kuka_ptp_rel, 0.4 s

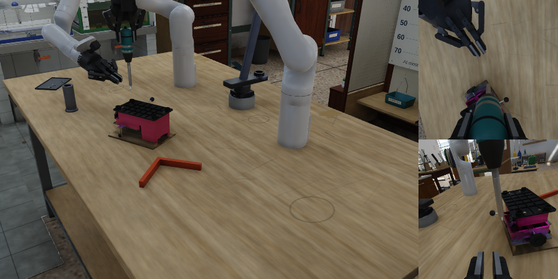R joints -41 66 -43 95 -18 71 120, 417 -205 134, -39 85 -36, 92 35 -17, 10. L joints 52 34 1 61 0 85 48, 402 -102 300, 1 0 -100, -99 15 -1, 36. Camera 906 1118 586, -50 -74 -46, -83 56 0

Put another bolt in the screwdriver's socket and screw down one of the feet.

R: PTP_REL {A1 1.49, A2 -9.67, A3 9.74, A4 -5.00, A5 -0.08, A6 7.48, A7 -21.84}
L: PTP_REL {A1 -4.80, A2 -3.14, A3 -0.10, A4 5.98, A5 0.08, A6 -2.86, A7 4.74}
L: GRIP(26.6)
